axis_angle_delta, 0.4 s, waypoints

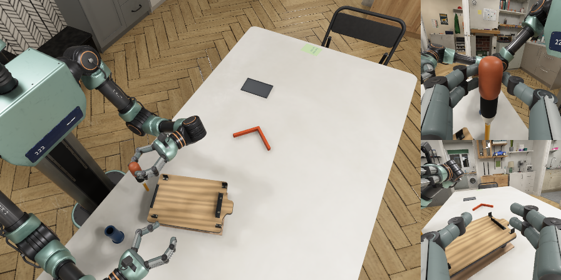R 608 -77 255, 19 98 -3, 98 -19 -1, 55, tips 0 -37 145, 12 36 147, -12 36 146. L 428 40 312, -34 -94 -1, -94 34 1, 27, tips 0 22 145, 12 -23 146, -12 -23 146. Base. Camera 880 -177 1088, -32 46 -83, 86 51 -5

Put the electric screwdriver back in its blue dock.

right position: 0.0 -0.1 0.0; gripper: 5.6; thumb: 0.0 0.0 0.0; index: 0.0 0.0 0.0; middle: 0.0 0.0 0.0
left position: 0.0 -0.1 0.1; gripper: 1.2; thumb: 0.0 -3.2 -1.6; index: 0.0 2.8 -1.1; middle: 0.0 2.8 -1.2
base: -2.5 -9.7 0.0
